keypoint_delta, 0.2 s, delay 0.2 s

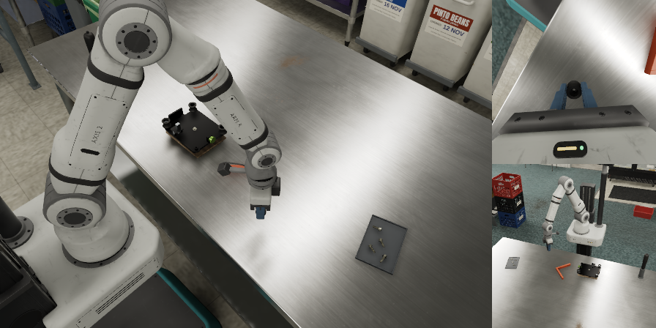R 30 839 579, 1 100 0, 6 0 100, 27. Base. Camera 923, -1 75 66, 100 1 0

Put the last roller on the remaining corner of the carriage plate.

R441494579500501527497500474 B500500500
